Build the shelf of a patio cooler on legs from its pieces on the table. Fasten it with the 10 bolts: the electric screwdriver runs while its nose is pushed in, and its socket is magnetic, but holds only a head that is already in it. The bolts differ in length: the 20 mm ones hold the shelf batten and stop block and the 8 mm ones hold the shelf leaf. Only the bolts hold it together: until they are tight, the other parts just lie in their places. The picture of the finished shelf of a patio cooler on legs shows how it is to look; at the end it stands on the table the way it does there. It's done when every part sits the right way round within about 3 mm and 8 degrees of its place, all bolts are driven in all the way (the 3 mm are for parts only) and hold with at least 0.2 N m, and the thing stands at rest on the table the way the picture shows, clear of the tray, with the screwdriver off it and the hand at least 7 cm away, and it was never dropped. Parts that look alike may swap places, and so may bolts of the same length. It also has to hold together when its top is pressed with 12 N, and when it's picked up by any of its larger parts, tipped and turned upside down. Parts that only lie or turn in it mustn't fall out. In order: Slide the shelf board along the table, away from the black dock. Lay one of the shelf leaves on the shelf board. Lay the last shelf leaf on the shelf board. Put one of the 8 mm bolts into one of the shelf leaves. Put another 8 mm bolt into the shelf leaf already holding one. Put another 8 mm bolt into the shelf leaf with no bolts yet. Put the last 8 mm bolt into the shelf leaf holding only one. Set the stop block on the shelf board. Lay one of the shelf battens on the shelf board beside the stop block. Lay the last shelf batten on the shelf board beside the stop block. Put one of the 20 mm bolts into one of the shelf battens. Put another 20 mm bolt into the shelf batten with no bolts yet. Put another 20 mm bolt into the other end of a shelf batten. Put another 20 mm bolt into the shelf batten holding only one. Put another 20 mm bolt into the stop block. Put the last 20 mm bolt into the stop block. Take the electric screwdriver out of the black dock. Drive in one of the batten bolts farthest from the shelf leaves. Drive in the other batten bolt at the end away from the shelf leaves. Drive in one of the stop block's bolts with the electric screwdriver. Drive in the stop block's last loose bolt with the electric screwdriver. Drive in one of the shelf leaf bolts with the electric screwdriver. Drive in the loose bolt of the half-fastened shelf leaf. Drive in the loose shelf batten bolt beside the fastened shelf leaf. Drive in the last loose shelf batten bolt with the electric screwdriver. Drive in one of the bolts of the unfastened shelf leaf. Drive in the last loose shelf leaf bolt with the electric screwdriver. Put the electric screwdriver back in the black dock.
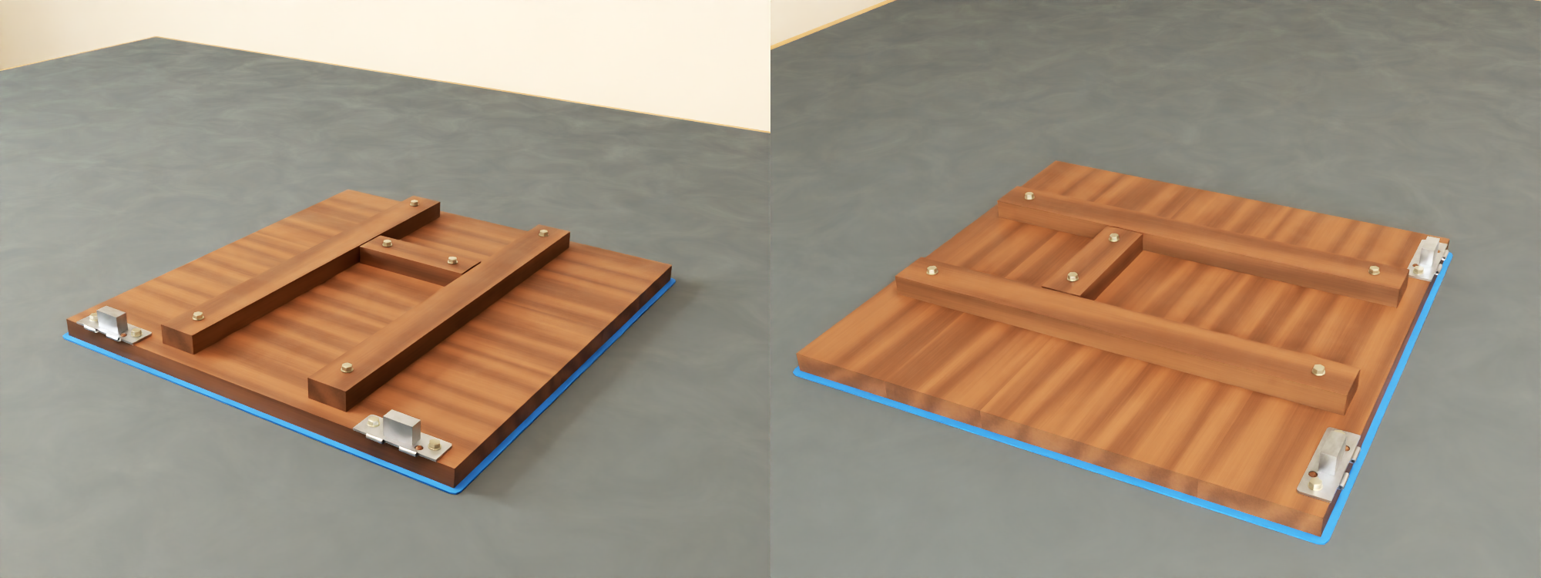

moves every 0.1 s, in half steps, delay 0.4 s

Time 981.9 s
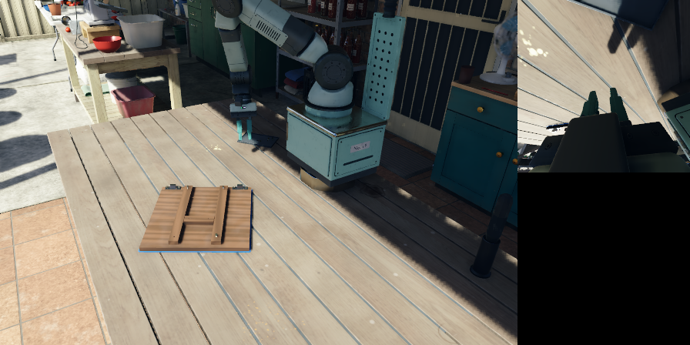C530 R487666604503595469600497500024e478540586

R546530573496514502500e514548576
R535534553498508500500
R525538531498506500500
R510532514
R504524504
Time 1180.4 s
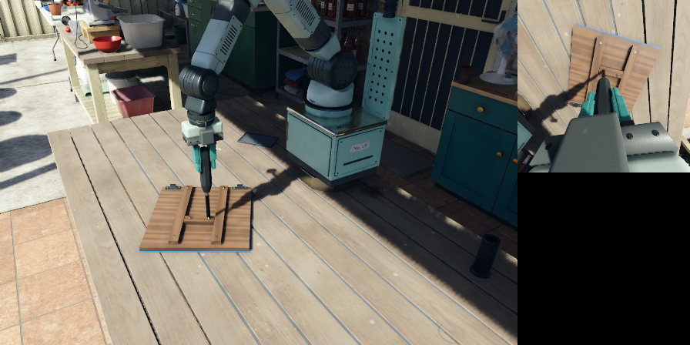C530 R461636491500600500409500459029e500521535

hold
hold
R502506500
hold
hold
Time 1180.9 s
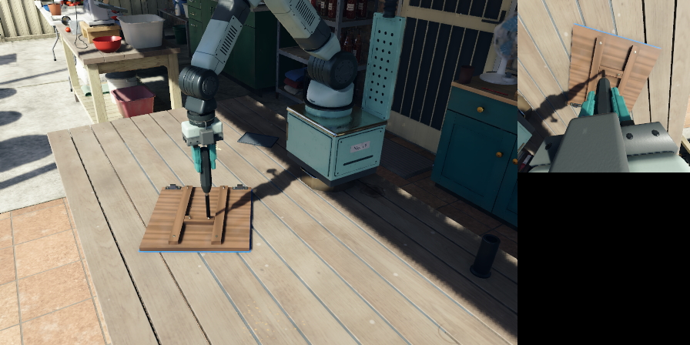C530 R461636491500600500409500459029e500521535

R500508500
hold
hold
hold
hold
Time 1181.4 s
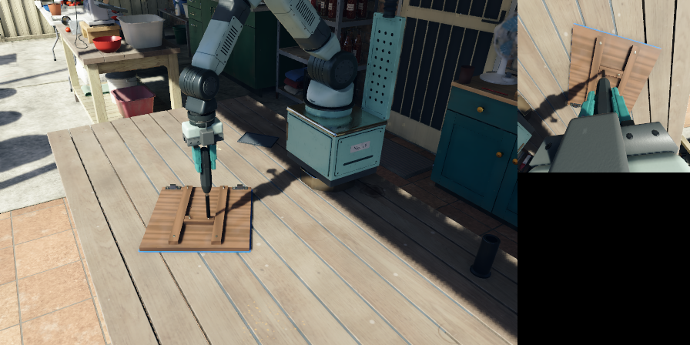C530 R461637491500600500409500459029e500522535

hold
R500508500
hold
R500508500
hold
